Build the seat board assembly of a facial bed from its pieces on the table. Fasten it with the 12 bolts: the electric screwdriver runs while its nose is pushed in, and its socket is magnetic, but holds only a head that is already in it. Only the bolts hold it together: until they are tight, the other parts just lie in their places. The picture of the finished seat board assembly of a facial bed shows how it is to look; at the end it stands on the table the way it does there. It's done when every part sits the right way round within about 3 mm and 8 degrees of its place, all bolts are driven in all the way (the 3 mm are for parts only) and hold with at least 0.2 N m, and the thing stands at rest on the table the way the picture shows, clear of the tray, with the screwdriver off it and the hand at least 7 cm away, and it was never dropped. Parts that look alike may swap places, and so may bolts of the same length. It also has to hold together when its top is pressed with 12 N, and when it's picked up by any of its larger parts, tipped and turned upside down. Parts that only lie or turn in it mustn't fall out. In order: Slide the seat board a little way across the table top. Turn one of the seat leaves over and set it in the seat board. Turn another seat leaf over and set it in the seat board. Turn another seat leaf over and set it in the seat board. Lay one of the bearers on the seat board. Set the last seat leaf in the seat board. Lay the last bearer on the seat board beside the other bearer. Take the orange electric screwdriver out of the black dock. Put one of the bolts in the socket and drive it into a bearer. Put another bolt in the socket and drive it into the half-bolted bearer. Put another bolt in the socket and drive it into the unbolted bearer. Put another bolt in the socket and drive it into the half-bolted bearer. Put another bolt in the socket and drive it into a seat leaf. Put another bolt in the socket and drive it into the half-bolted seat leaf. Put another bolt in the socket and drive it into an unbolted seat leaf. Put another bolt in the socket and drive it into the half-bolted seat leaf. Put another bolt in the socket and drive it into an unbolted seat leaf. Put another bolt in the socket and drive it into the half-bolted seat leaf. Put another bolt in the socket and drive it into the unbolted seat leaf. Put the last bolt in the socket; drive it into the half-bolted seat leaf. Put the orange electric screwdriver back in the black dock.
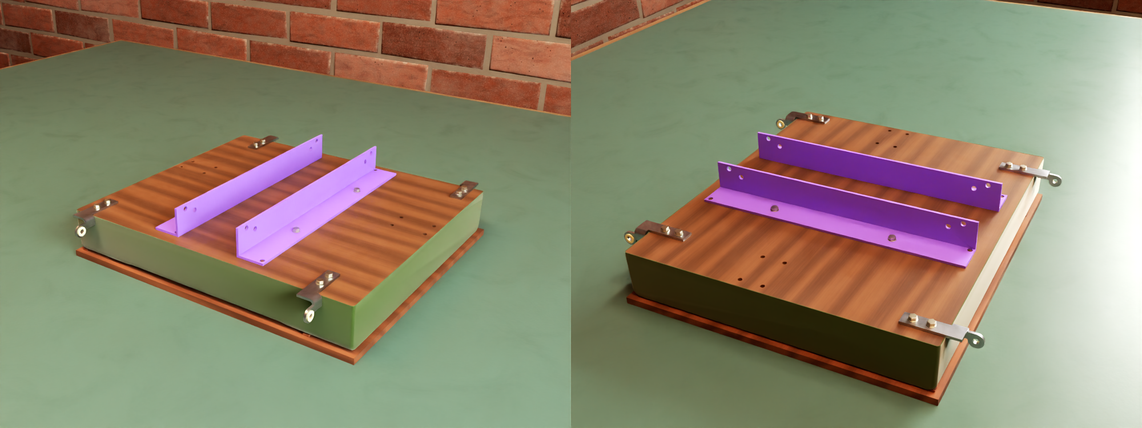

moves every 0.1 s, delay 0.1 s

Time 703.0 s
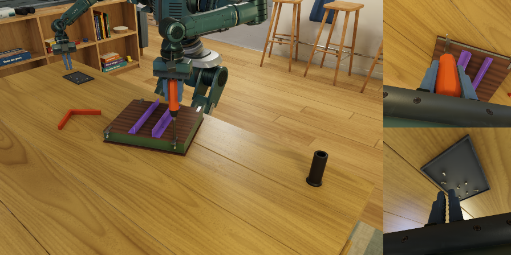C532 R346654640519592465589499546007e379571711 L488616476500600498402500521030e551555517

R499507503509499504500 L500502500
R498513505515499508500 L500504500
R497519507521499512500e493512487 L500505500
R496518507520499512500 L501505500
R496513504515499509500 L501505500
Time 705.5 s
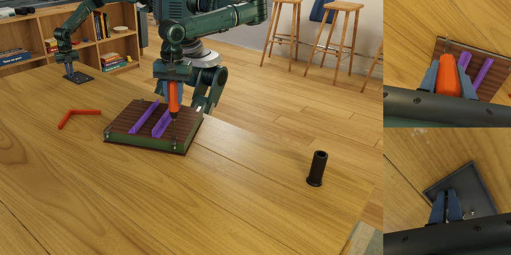C532 R344665645500600501588500548006e376579704 L488618477500600498402500520030e550555517

R499500502
hold
hold
R500499500
R500495500
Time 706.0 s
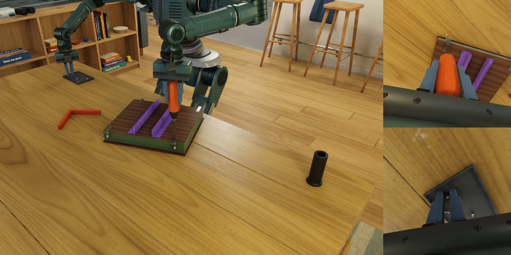C532 R344665646500600500588500548011e376578705 L488618477500600498402500521030e550556517

R499491499
R501485496
R504480494
R504481494
R503486495
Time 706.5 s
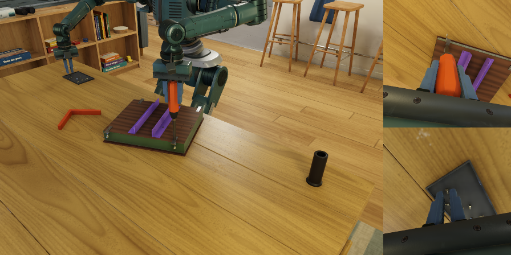C532 R344659645500600500588500548011e376576706 L488618477500600498402501521030e550556517

R502492497
hold
R500500499
hold
hold
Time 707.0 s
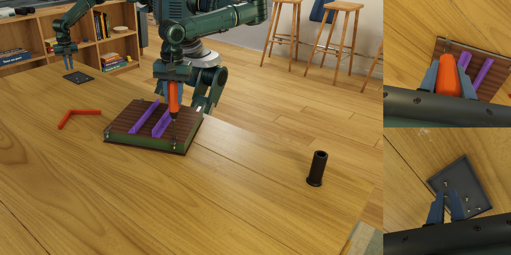C532 R345655644500600501588500548011e376575706 L488618477500600498402500520030e550556517

hold
hold
hold
hold
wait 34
R500500500500500500503
